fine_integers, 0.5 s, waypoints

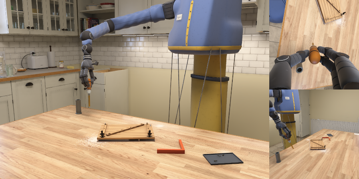R 784 -287 238, 15 35 -93, 81 50 31, 19, tips 0 -25 174, 15 19 177, -15 14 176. Base. Camera 1419 1311 523, -53 -83 -19, -84 54 0
78358,-28682,23815,-14368,-26871,-5950,1851,0,-2472,17432,1517,1898,17737,-1517,1359,17580,0,0,0

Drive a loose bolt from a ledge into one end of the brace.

75517,-20810,20871,-19282,-20118,-9065,384,0,-537,16678,1517,-173,16870,-1517,165,17127,-7,-8,-3
